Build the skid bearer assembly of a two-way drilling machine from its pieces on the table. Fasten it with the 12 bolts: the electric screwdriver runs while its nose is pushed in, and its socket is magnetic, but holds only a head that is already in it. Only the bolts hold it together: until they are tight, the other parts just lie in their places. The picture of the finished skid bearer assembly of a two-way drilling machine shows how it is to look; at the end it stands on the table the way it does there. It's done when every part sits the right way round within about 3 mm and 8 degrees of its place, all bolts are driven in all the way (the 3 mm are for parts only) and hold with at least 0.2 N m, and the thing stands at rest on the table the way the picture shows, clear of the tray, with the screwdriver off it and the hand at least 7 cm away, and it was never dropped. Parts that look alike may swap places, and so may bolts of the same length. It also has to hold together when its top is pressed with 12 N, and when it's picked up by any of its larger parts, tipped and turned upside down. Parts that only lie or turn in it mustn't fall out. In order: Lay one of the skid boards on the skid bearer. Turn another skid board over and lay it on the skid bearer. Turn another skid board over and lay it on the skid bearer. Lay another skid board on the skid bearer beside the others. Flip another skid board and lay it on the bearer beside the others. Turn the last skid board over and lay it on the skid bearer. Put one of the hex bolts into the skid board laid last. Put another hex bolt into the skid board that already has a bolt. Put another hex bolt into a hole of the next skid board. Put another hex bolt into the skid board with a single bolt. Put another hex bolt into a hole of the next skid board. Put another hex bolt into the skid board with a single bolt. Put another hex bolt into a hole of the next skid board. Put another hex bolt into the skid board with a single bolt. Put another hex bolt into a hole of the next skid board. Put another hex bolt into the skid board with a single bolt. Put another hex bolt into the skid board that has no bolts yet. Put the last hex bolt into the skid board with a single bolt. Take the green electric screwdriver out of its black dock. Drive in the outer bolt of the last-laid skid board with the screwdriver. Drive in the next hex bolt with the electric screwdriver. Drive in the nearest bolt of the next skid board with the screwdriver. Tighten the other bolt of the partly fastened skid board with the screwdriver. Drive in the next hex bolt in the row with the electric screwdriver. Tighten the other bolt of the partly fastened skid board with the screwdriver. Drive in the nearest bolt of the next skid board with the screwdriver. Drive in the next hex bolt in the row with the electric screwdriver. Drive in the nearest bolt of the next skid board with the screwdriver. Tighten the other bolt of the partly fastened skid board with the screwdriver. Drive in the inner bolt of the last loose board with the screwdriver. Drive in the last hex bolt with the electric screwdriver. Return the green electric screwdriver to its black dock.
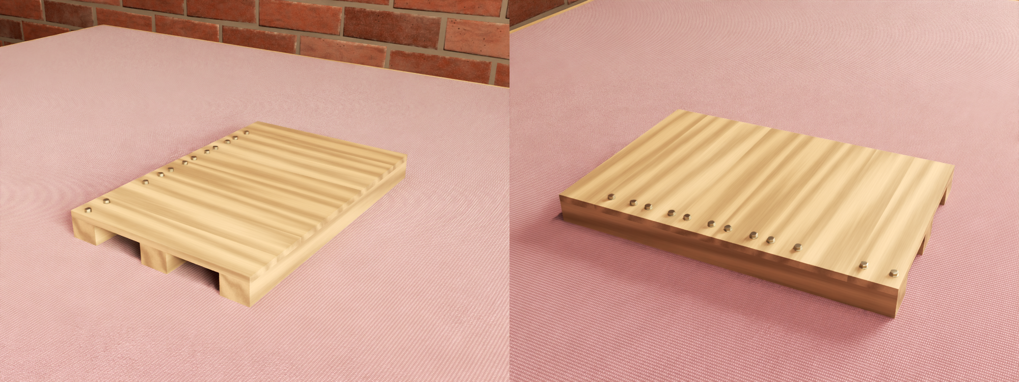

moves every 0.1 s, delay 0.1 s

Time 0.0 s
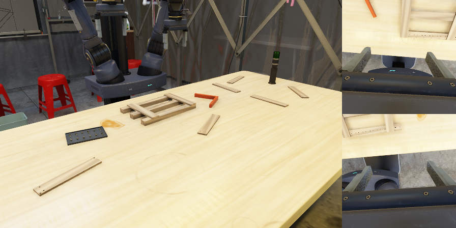C523 R431534547500600499422499438110e372485597 L502551578500600501422500438110e496486655

R500499501 L500499501
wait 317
R500498501 L500498501
R500493501e500493500 L500493501e500494500
R500485502e500485500 L499485501e500485500
R499477502e500476500 L499477502e500476500
R499473501e500472500 L500473502e500472500
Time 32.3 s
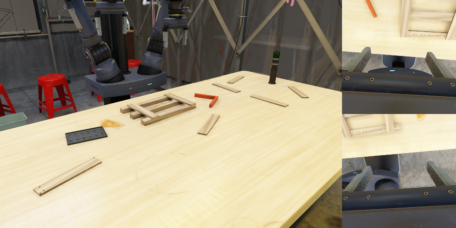C523 R432531547500600499422499438110e372483597 L502548578500600501422500437110e496484655

R500469501e500468500 L500469501e500468500
R500469501e500466500 L500469501e501467499
R500473502e500467500 L500473501e502468499
R500478501e499469500 L500478501e502470499
